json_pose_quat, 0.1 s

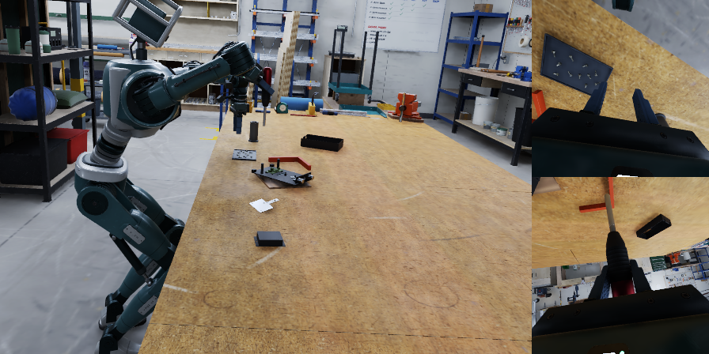R 488 -22 287, 78 13 -61, -17 99 0, 34. L 427 200 86, 0 0 -100, -1 100 0, 46. Base. Camera -17 -1764 511, 27 91 -30, 96 -27 6
{"right": {"position": [0.488, -0.022, 0.287], "rotation": [0.439, -0.077, 0.895, 0.036], "gripper": 0.034}, "left": {"position": [0.427, 0.200, 0.086], "rotation": [0.001, 0.003, -1.000, 0.002], "gripper": 0.046}, "base": [0.000, 0.000, 0.000]}

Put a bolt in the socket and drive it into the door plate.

{"right": {"position": [0.488, -0.023, 0.288], "rotation": [0.440, -0.077, 0.894, 0.036], "gripper": 0.000}, "left": {"position": [0.426, 0.199, 0.087], "rotation": [0.001, 0.002, -1.000, 0.001]}, "base": [0.000, 0.000, -0.075]}
